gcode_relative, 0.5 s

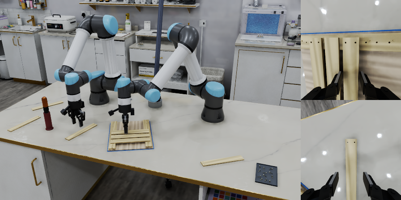R 520 -304 79, 1 0 -100, -30 -95 0, 57. L 440 -28 44, 17 8 -98, -89 -41 -19, 41. Camera 1807 642 905, -85 -32 -41, -34 94 -2

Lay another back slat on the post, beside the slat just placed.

T2 G91 G1 X4.5 Y2.2 Z-0.9
